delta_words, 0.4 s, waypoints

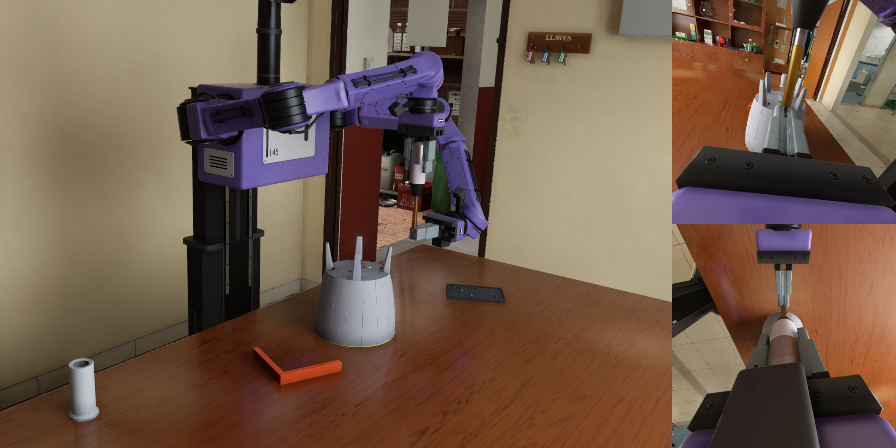R 199 262 1531, 0 100 0, 80 0 -60, 35. L 207 424 1538, -74 0 -67, -67 0 74, 3. Base. Camera 619, 1 26 97, 100 -4 0

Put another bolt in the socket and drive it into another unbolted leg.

R up 1 tipaway 0 close 10 L right 0 tipaway 0 open 12
